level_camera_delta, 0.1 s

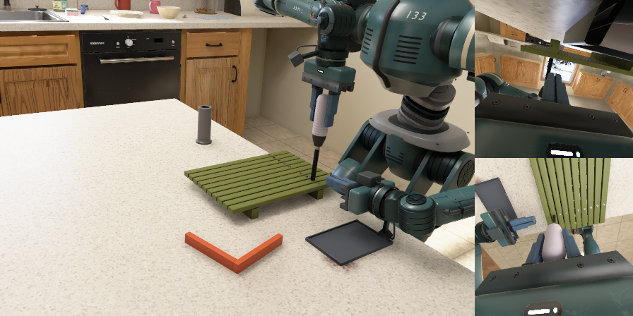R 208 296 946, 0 100 0, -57 0 82, 34. L 240 418 883, -56 11 82, -83 0 -56, 2. Base. Camera 485, 3 39 92, 100 -7 0

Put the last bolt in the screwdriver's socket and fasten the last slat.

R500505499499500500467 L500500500500500500499
